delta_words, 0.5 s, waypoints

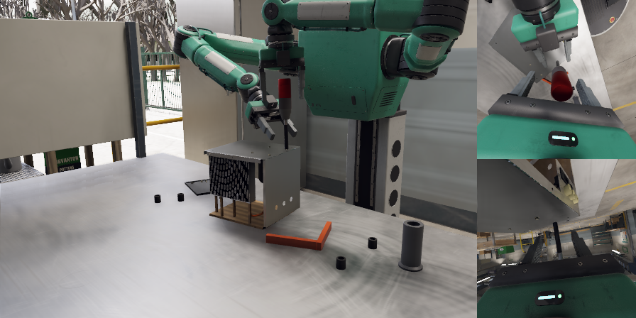R 113 210 1143, 38 53 -76, 89 0 45, 60. L 113 107 1130, 3 100 0, 100 -3 4, 86. Camera 438, -1 24 97, 100 3 0

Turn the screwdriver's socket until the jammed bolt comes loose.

R right 0 L right 2 up 9 tipaway 1 tipleft 2
